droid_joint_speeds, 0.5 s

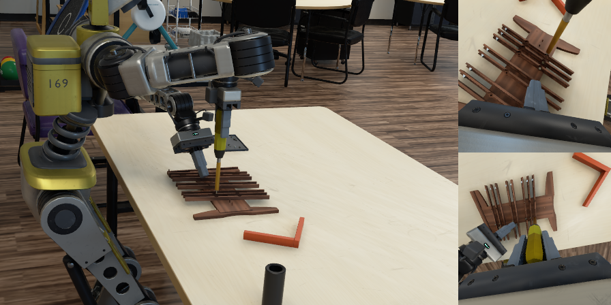R joints 112 42 -106 128 -79 80 82, 330 -133 963, 0 -1 -100, 0 -100 1, 31. L joints 45 34 -80 121 -135 55 9, 323 -41 810, 16 -62 -77, -97 -25 0, 0. Torso joints 385. Base. Camera -263 -1587 1481, 37 86 -34, 93 -37 7

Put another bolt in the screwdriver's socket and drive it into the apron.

[-0.06, -0.01, -0.04, 0.01, -0.09, -0.05, 0.03, 0.81, -0.03, -0.15, -0.02, -0.16, -0.06, -0.02, 0.00, 1.00, 0.000, 0.000, 0.000, 0.000]
